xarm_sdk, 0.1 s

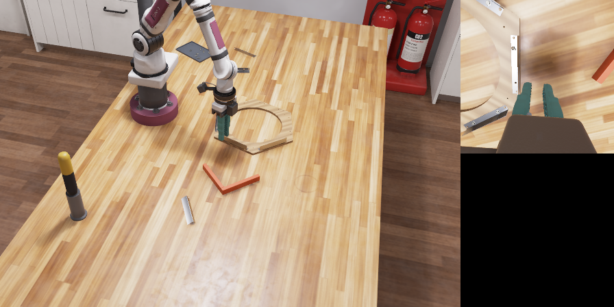R 292 -134 65, 0 -1 -100, -36 -93 1, 16. Camera 603 -1361 1107, -17 73 -66, 97 25 2
arm.set_servo_cartesian([292.4, -133.9, 65.4, 179.2, -0.2, -21.4])
arm.set_gripper_position(168)

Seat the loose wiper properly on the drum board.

arm.set_servo_cartesian([313.9, -112.7, 56.3, 180.0, 0.0, -18.5])
